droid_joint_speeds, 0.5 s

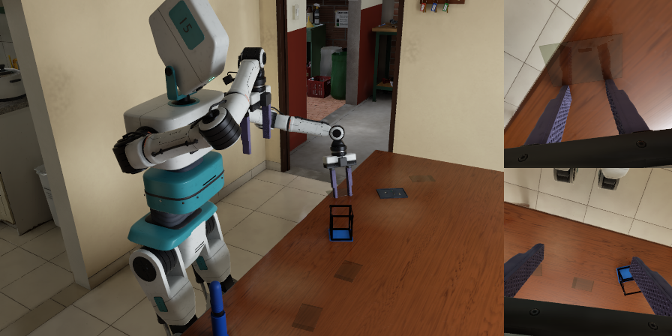R joints 109 2 -66 95 -68 112 -78, 302 41 1176, 0 0 -100, 0 100 0, 128. L joints 13 64 -15 69 82 -74 -67, 432 539 775, 18 -23 -96, 78 63 0, 52. Torso joints 385. Base. Camera 929 -1164 1700, -43 80 -41, 89 45 -5

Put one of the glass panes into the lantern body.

[0.00, 0.01, 0.00, 0.01, 0.00, 0.00, 0.00, 0.00, -0.12, 0.09, 0.08, 0.03, 0.09, 0.01, -0.05, 0.59, 0.000, 0.000, 0.000, 0.000]
